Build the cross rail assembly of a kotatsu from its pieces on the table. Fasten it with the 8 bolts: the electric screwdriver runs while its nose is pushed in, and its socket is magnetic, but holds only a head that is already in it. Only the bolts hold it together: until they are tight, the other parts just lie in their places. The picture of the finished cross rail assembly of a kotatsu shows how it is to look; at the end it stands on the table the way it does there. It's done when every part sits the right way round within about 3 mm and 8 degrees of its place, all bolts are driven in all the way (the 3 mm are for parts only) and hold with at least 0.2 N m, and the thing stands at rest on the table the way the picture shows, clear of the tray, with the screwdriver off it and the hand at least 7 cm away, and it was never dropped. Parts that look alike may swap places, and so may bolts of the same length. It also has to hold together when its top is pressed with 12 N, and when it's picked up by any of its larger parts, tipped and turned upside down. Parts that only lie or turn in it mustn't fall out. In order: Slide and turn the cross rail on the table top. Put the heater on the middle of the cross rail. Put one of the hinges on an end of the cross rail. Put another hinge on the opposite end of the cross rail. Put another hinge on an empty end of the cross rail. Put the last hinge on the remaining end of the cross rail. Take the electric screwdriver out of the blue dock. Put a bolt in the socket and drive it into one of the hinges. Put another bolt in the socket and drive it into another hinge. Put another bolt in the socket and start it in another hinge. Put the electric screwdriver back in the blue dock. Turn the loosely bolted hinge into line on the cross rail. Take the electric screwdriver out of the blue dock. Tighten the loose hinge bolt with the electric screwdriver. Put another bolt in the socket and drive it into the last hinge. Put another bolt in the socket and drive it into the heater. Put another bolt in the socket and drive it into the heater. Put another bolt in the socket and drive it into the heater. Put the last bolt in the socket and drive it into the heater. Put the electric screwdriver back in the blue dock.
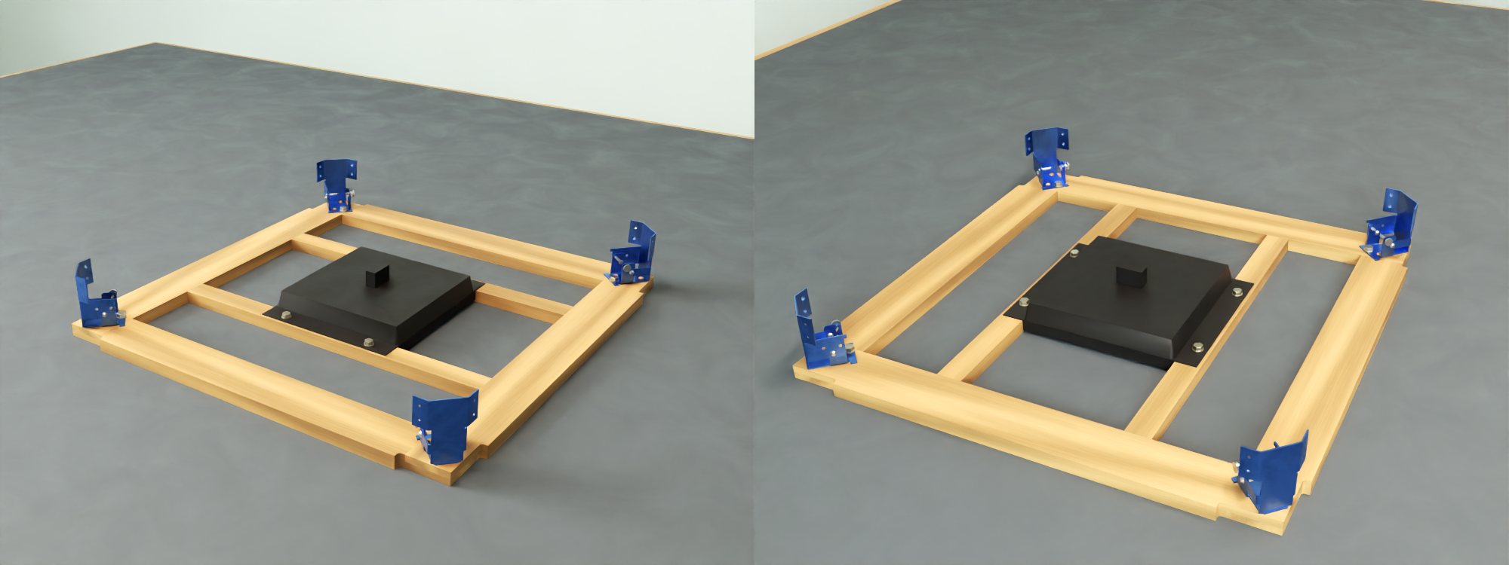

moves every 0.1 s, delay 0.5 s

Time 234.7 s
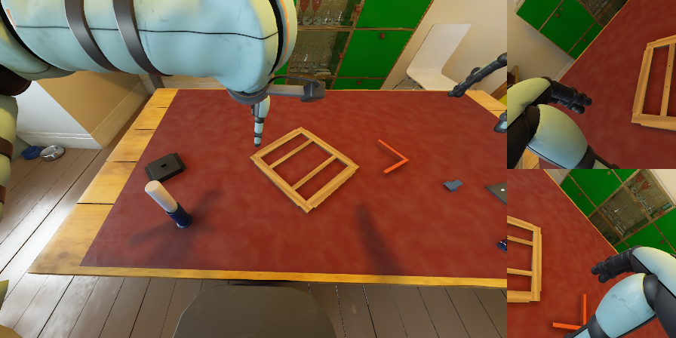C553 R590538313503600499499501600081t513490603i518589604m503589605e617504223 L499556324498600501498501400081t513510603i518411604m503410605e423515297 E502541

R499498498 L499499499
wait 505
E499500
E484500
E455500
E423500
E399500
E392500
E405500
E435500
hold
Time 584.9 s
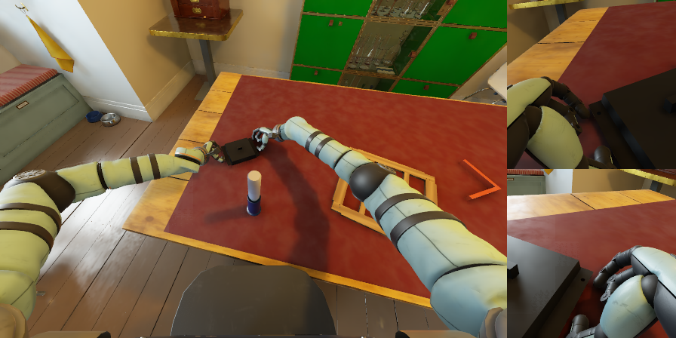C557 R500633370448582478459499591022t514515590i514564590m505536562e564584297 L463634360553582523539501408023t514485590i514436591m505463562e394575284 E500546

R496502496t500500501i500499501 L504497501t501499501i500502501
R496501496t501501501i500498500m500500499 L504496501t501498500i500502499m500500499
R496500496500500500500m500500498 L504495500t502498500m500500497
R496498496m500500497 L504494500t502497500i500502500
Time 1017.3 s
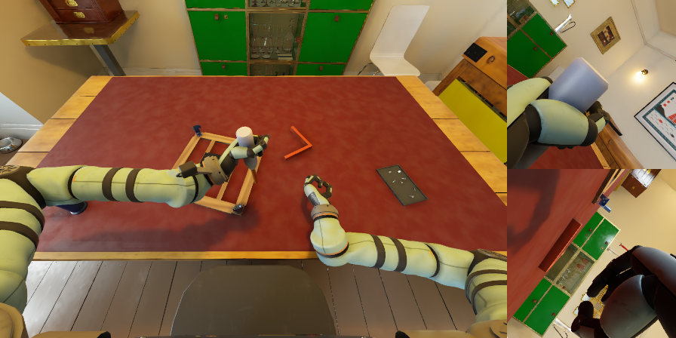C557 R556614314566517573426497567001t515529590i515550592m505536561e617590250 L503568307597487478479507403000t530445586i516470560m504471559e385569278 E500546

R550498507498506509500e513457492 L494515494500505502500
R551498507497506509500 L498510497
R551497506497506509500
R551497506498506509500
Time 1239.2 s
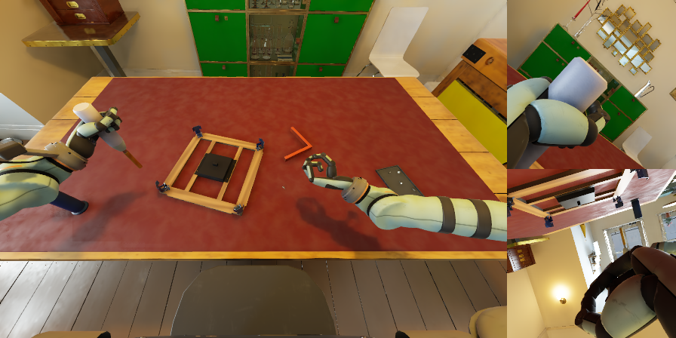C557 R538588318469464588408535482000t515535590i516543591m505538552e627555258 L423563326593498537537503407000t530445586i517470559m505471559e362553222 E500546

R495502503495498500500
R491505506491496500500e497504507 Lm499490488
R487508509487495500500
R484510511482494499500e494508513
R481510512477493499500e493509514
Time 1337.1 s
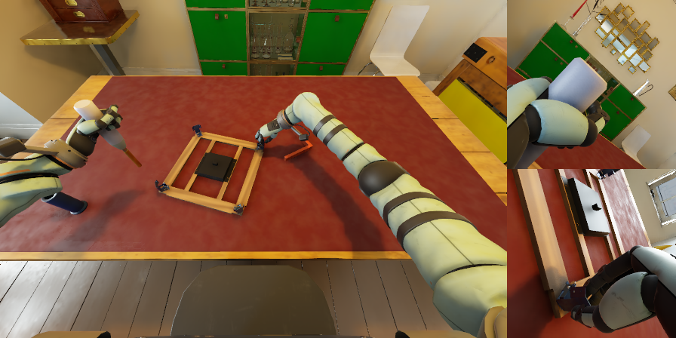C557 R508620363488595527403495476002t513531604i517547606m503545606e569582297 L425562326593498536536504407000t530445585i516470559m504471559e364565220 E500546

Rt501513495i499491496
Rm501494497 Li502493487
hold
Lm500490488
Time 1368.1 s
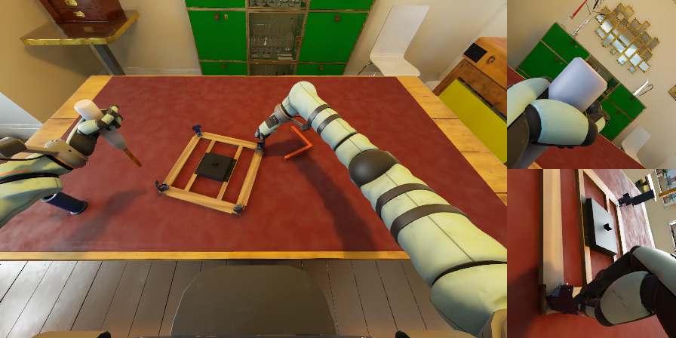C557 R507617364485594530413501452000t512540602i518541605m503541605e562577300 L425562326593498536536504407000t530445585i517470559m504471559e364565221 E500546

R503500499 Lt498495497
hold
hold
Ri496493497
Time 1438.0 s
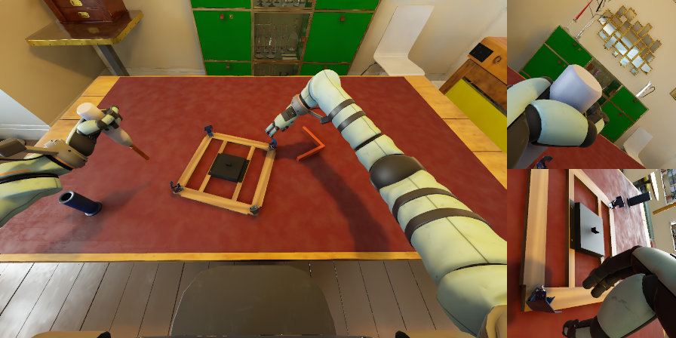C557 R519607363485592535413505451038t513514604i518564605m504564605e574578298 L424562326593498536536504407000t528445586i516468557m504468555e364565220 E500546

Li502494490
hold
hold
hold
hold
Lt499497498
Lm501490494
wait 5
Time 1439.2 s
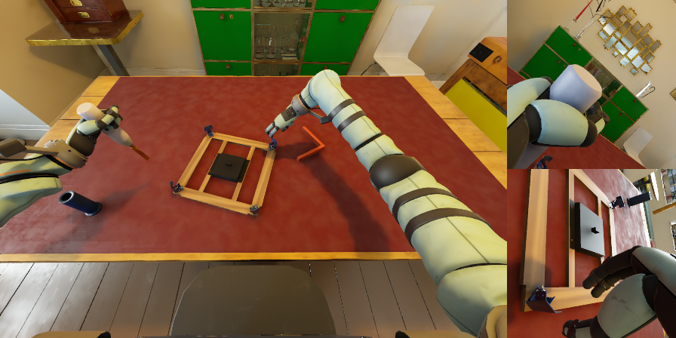C557 R519607363485592535413505451038t513514604i518564605m504564605e574578298 L424562326593498536536504407000t529445586i517468557m504469555e364565220 E500546

Li501494490
hold
Lm500490494
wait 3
Lt498497498
hold
Li500494490
Rt500499500i499501500
Rt500495501i499507501m500492496
Rt500486501i497515501m500481485
Rt500480500i496518500m501474469
Rt500480498i496516498m501480465 Lt500497498i501494490
Ri497511498m501490472
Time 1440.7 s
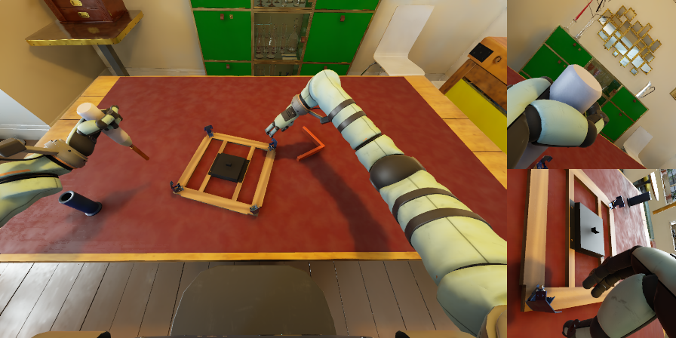C557 R519607363485592535413505451038t513514604i518565605m504564605e574578298 L424562326593498536536504407000t528445585i516468557m505469555e364565220 E500546

Rm501498486 Li502494490
Rm500500494
Rm500500498
hold
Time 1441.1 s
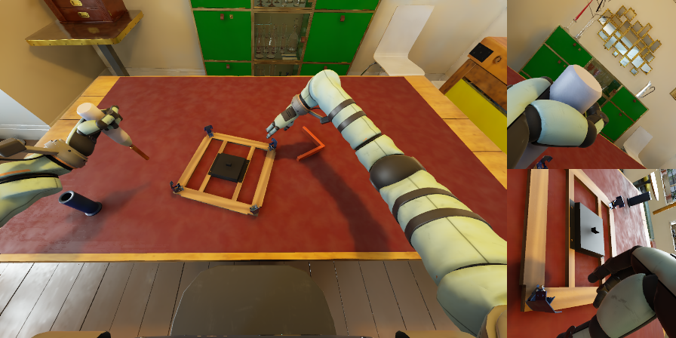C557 R519607363485592535413505451053t513496605i514583606m504539577e574578298 L424562326593498536536504407000t528445585i516468557m505469555e364565220 E500546

hold
hold
hold
hold
hold
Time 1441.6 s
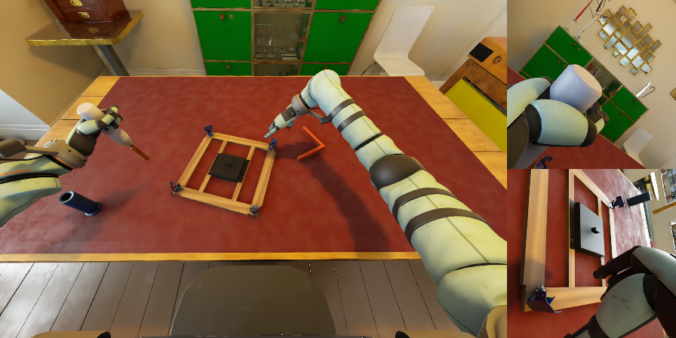C557 R519607363485592535413505451060t512489603i513587605m505537562e574578298 L424562326593498536536504407000t529445586i517468557m505469555e364565220 E500546

hold
hold
Lt499498499
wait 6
Rt500501500i500499500 Li501494490
R501494499t500506501i500493501
R500489499t500512501i500488500
R499486498501506500500t500515501i500490500
R498486497502514500500t500513500
R498491497502520500500t500512500i500494499
R496498496503524500500t500502500i500499500
R496502496503526500500t500505500i500495500m500500499
R495503496503526500500t501510499i501491499m500500497
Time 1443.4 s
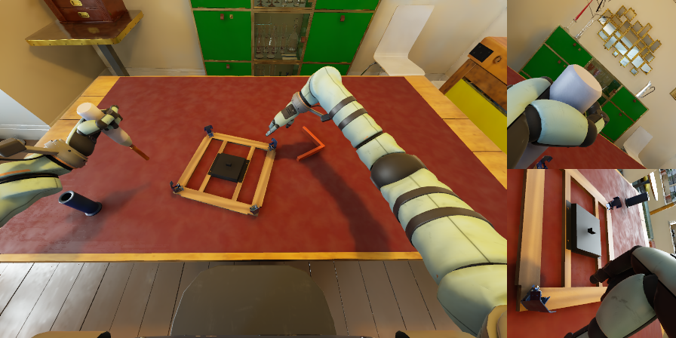C557 R519603363487592536411505455043t513500604i513574606m505537562e575577298 L424562326593498536536504407000t529445586i517468557m505469555e364565220 E500546

R495503497504526499500t501515498i501486498
R495502497504526500500t501515498i501487498m500500497
R495502496503526500500t499498501i499502501m501500500
R495502497503526500500i499506501m500500503e488511498
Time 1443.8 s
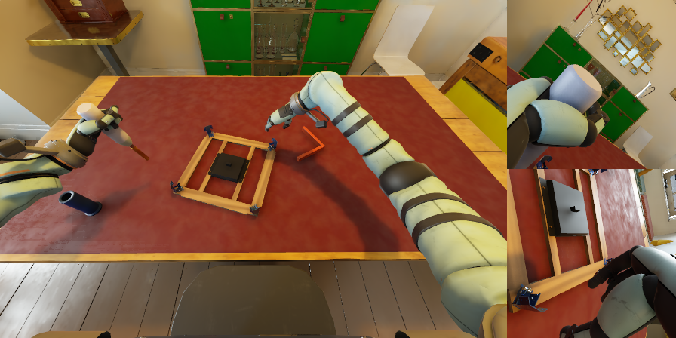C557 R517602362502591542401507489033t513508605i513571606m505537562e581581294 L424562326593498536536504407000t529445586i517468557m505469555e364565220 E500546

R495502498504526500500
R495502498504526499500t500496500
R495502497503527499500
R495502497503527500500 Lt498498498
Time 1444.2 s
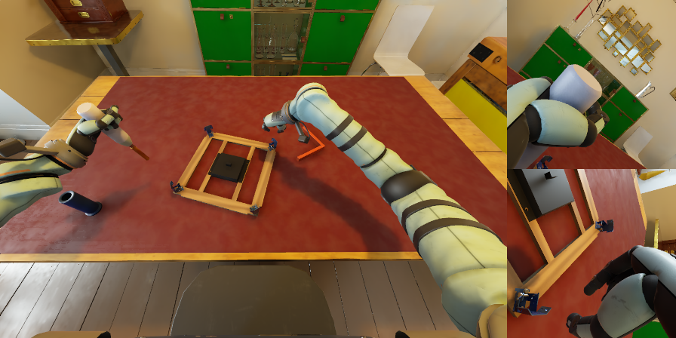C557 R514604360522588542406507534016t513520604i513560605m505537559e581584292 L424562326593498536536504407000t529445586i517468557m505469555e364565220 E500546

R496507498503524499500 Li500494490
R497514499503522499500
R501522499502515499500
R504528500
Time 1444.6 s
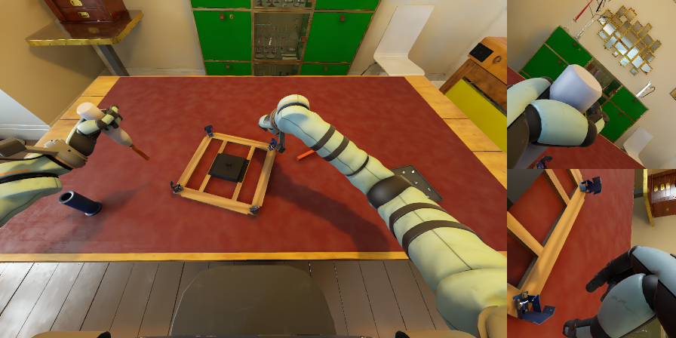C557 R511606359538586534428505569024t513514604i513565605m505537562e573589292 L425562326593498536536504407000t529445586i517468557m505469555e364565220 E500546

R507525502 Li501494490
R507517502 Lt500497499
R505508501
R503502499 Li502494490
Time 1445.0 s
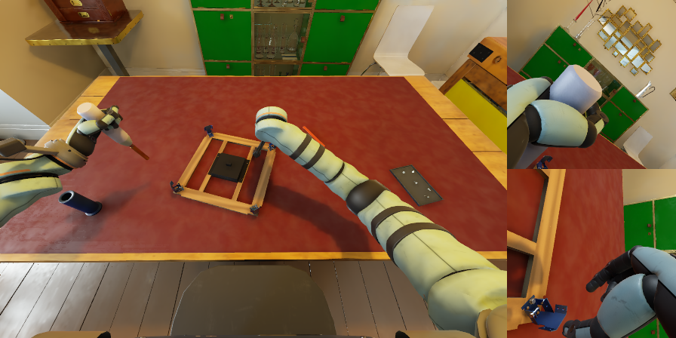C557 R510612358546585525448502586024t513514604i513565605m505537562e564594290 L425562326593498536536504407000t528445585i516468557m505469555e364565220 E500546

hold
hold
hold
hold
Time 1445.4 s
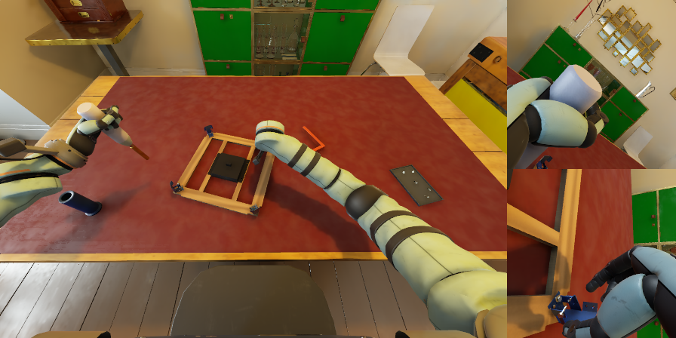C557 R512621360547585525449503586024t513514604i513565605m505537562e565595288 L425562326593498536536504407000t529445586i516468557m505469555e364565220 E500546

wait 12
Lt499497497
hold
hold
Li501493490
R502501500
R503504501
R505506501 Lt500498499
R505507501
R505506501
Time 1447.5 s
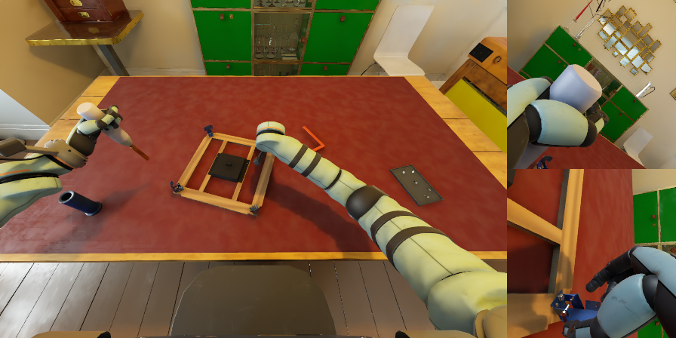C557 R512621359547585525449503586024t513514604i513565605m505537562e565595288 L425562326593498536536504407000t529445585i517468557m505469555e364565220 E500546

R504505500 Lt499498499
hold
hold
R501498499
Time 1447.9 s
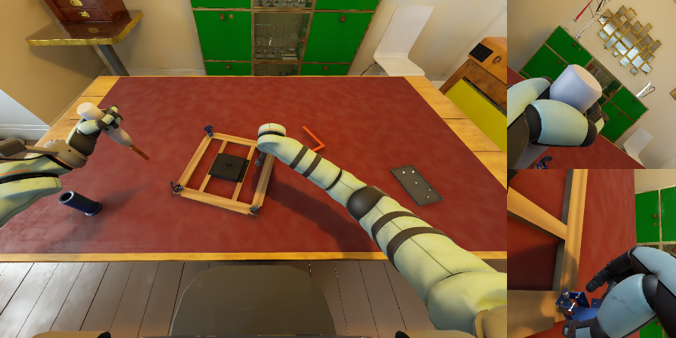C557 R514624360547585525449503586024t513514604i513565605m505537562e566596288 L425562326593498536536504407000t529445585i517468557m505469555e364565220 E500546

Lt499498500
hold
Rt500504500i500497500
Rt500506500i500496500
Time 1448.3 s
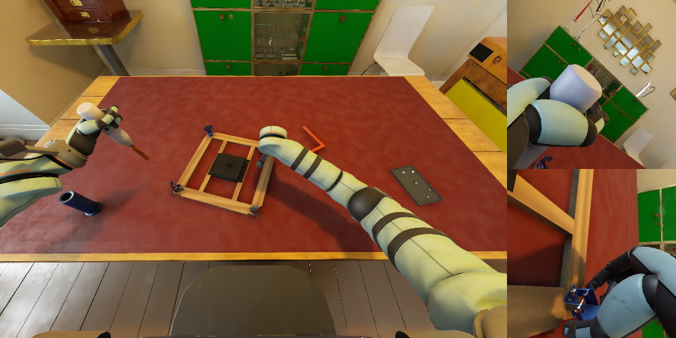C557 R514626361547585525449503586024t513514604i513565605m505537562e566596288 L425562326593498536536504407000t529445586i517468557m505469555e364565220 E500546

Ri500496500 Lm500490495
Rt500504500i500496500
Rt500504500i500496500 Lt499498498
Ri500496500
Rt500504500i500496500 Lt500497497
Rt500504500i500496500 Lm501490494
Rt500504500i500496500
Rt500499500i500496500 Li501494490m501492492
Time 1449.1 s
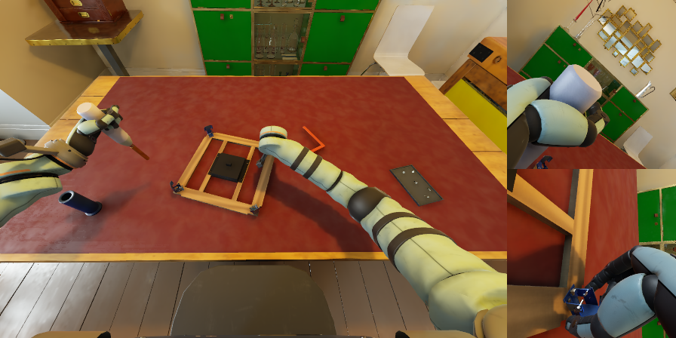C557 R514626361547585525449503586016t513520604i513560605m505537562e567596288 L425562326593498536536504407000t529446586i517468557m504468555e364565220 E500546

Rt500501500i500498500 Lt498496498
Rt500503499i500497499m500500498 Li501493491m500492492
Rt500505499i500496499m500500497 Lt499499500
Rt500505499 Lt497496498m500492490
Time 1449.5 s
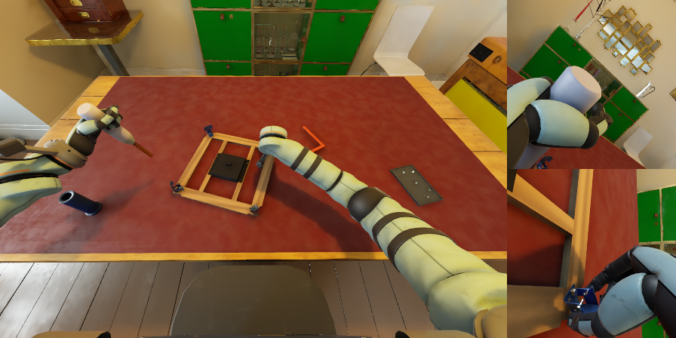C557 R514626361547585525449503586010t513524604i513556605m505537562e567596288 L424562326593499536536504407000t531448587i517468558m505467558e364565220 E500546

Rt500507499i501494499m500500497 Lm500492491
Rt501511497i502489497m500500497 Lt499499499
Rt501513496i502488496 Lt500499499
Rt501513496i502487496m500500497 Lm500492491
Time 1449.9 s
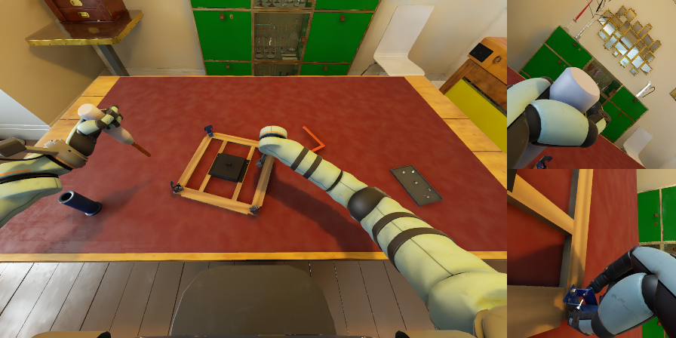C557 R514626361547585525449503586008t513525604i513553605m505537562e567596288 L425562326593498536536504407000t530447586i517468557m505466558e364565220 E500546

hold
Rt502513496m500500498
Rm500500498 Lm500493490
Rm500500498
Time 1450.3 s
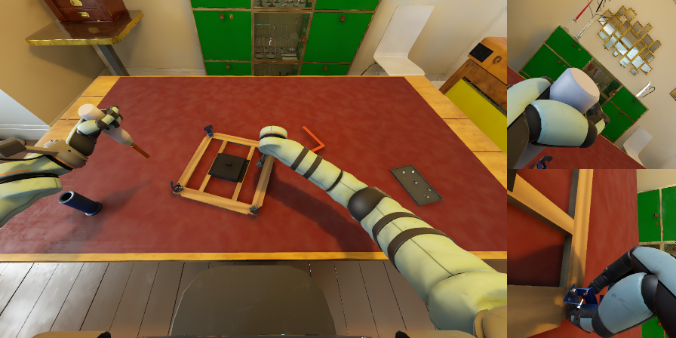C557 R514626361547585525449503586005t513527604i513552605m505537557e567596288 L425562326593498536536504407000t529446586i517468557m505467557e364565220 E500546

hold
Rm500501498
hold
hold
hold
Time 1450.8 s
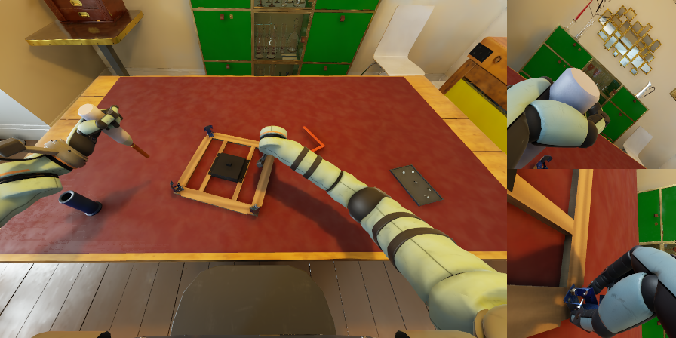C557 R514626361547585525449503586005t513527604i513552605m505537555e567596288 L425562326593498536536504407000t529446586i517468556m505467556e364565220 E500546

hold
Lm500493490
hold
hold
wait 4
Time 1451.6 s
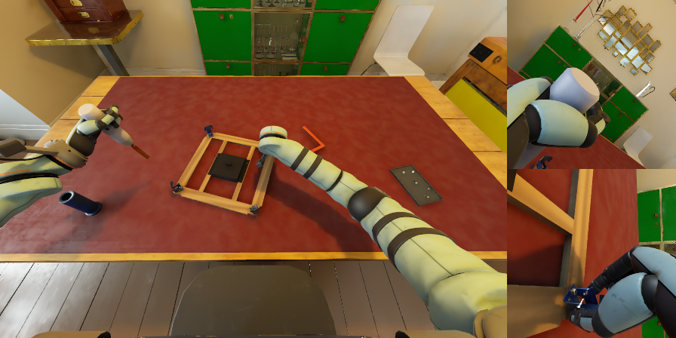C557 R514626361547585525449503586006t513527604i513552605m505538552e567596288 L425562326593498536536504407000t529446586i517468556m504468556e364565220 E500546

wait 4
R501496499
R501492499 Li501493492
R501487499 Lm501493490
R501482499
R500476499t500512496i502488496
R501471498i501493497
R501480498t500504499i501495498
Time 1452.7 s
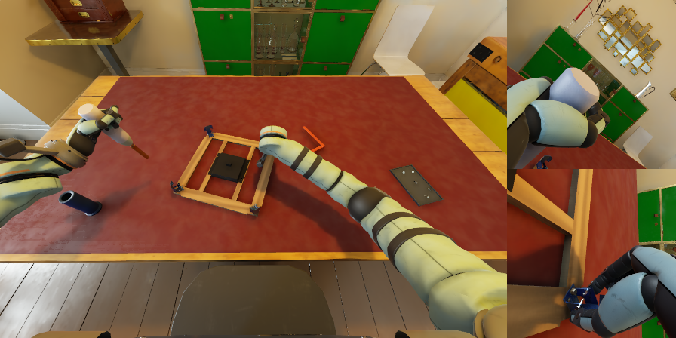C557 R514625361547585525449503586006t513527604i513552605m505538552e567596288 L425562326593498536536504407000t529446586i517468556m504468556e364565220 E500546

R501508499t500504499 Lm500491492
Lt499498499
Rt500505499i501495498 Lt499497499
Ri501494498
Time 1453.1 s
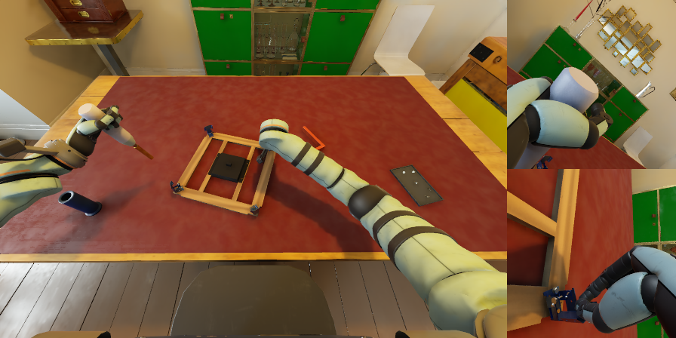C557 R514617361547585525449503586000t514537601i514543603m505538552e566594289 L425561326593498536536504407000t530447586i517468557m505469554e364565220 E500546

R501498499 Li501493490
Rt500505498 Lt499497498
R501496499t500502499i501496499m500500501 Lm500491493
R501492499t499492501i499506501m500499504
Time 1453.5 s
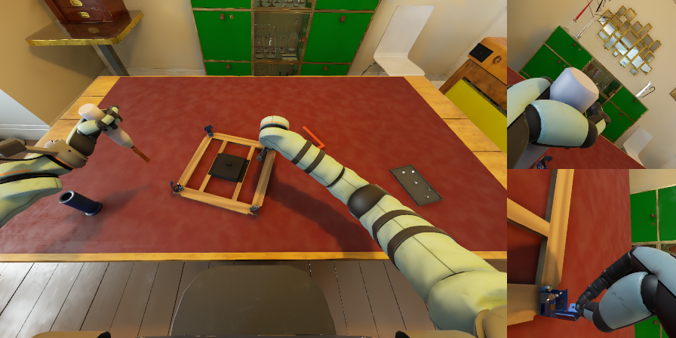C557 R514617361547585525449503586000t514537602i514543603m505538552e566595289 L425562326593498536536504407000t529447586i517468557m505470553e364565220 E500546

R500486499t499481503i498517502m500498507 Lt499496497
R500479498t499478502i498520501m500499506
R501478498i499516501m500500505 Li500493490m500490494
R501483499m500501504
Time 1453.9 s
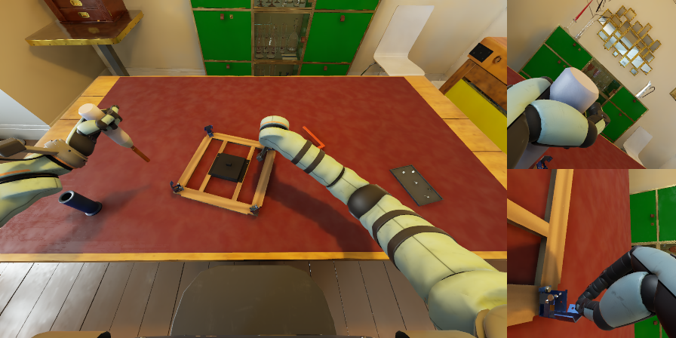C557 R514617361547585525449503586000t514538602i514543603m505538552e566595289 L425562326593498536536504407000t529446586i517468557m505470553e364565220 E500546

R501489500t500496500m500500503
Lm500490494
hold
Lm500490495
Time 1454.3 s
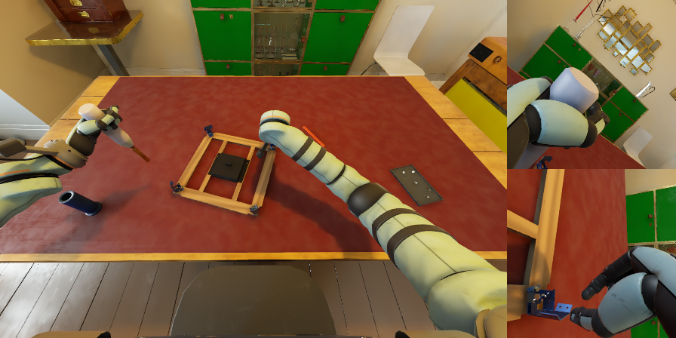C557 R514611361547585525449502586015t513520604i513559605m505536559e565593290 L425562326593498536536504407000t529446586i517468557m505470553e364565220 E500546

hold
Lt499496497i501494490
hold
hold
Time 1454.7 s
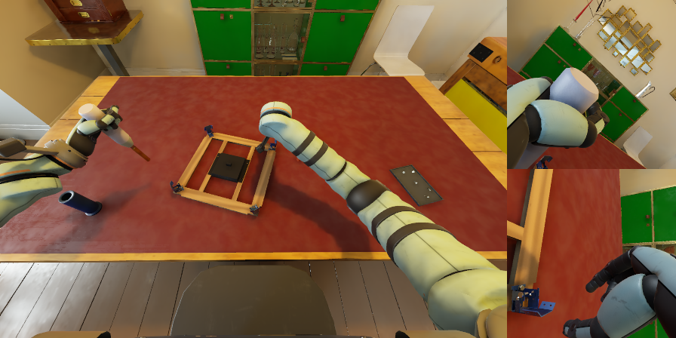C557 R514607361547585525449503586024t513514604i513564605m505536562e565592291 L425562326593498536536504407000t529446586i516468557m504469554e364565220 E500546

hold
Lt500496498
Li502494490m500490495
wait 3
Li501494490
hold
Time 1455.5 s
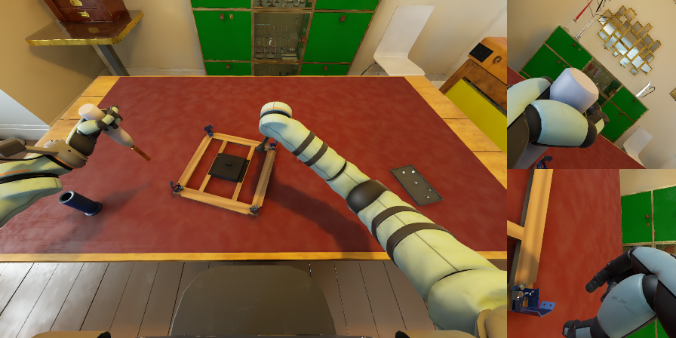C557 R514607361547585525449503586024t513514604i513564605m505536562e565592291 L425562326593498536536504407000t529445586i517468557m504469554e364565220 E500546

Lm501490495
Lt499495497
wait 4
Li500494489
Lt499496496
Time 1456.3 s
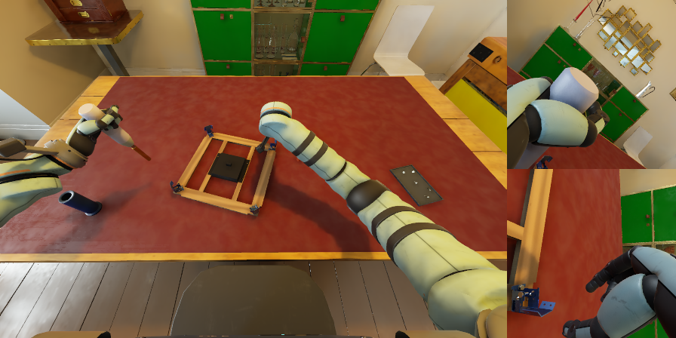C557 R514607361547585525449503586024t513514604i513564605m505536562e565592291 L425562326593498536536504407000t529445586i517468557m505469555e364565220 E500546

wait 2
Lm500489496
Li501494489
Lt499497498
hold
Lm499490495
Lt499497499
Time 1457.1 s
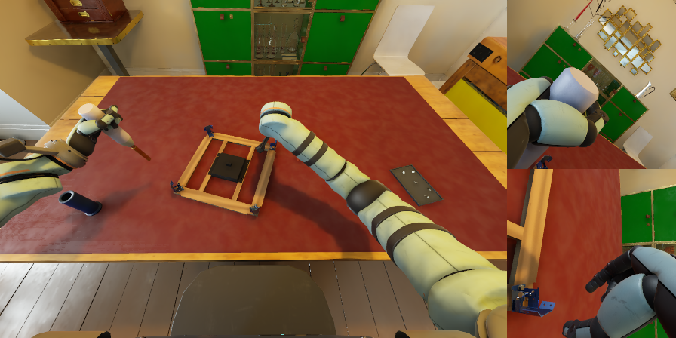C557 R514607361547585525449503586024t513514604i513564605m505536562e565592291 L425562326593498536536504407000t529444584i517468557m505468555e364565220 E500546

hold
hold
hold
Lm501490495
hold
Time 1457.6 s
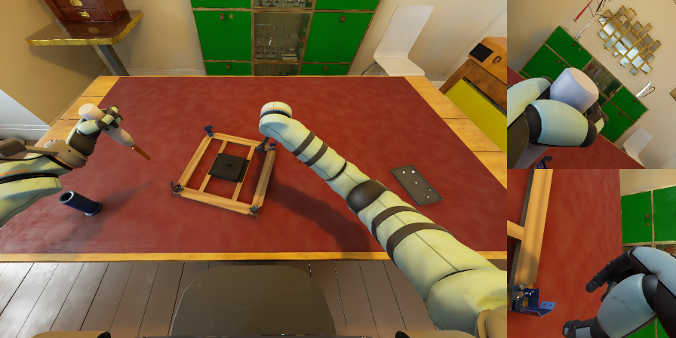C557 R514607361547585525449503586024t513514604i513564605m505536562e565592291 L425562326593498536536504407000t529445585i517468557m504468555e364565220 E500546

hold
hold
Lt500496497
Li502495488
Lm500490494
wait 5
